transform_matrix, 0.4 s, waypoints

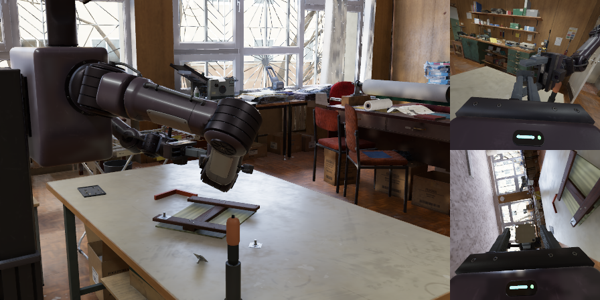R 468 -11 323, 42 91 -4, -8 0 -100, 63. L 460 9 324, 40 -91 -2, -91 -40 8, 9. Base. Camera -292 -1245 651, 54 82 -21, 84 -55 0
right matrix: 0.903 -0.084 0.421 0.468 -0.423 0.000 0.906 -0.011 -0.076 -0.996 -0.035 0.323; gripper: 0.063
left matrix: 0.079 -0.911 0.404 0.460 0.008 -0.404 -0.915 0.009 0.997 0.076 -0.024 0.324; gripper: 0.009
base: 0.000 0.000 0.000

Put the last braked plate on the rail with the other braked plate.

right matrix: 0.903 -0.083 0.421 0.452 -0.422 0.001 0.907 -0.043 -0.076 -0.997 -0.034 0.322
left matrix: 0.078 -0.911 0.404 0.457 0.009 -0.404 -0.915 0.023 0.997 0.075 -0.024 0.320; gripper: 0.000
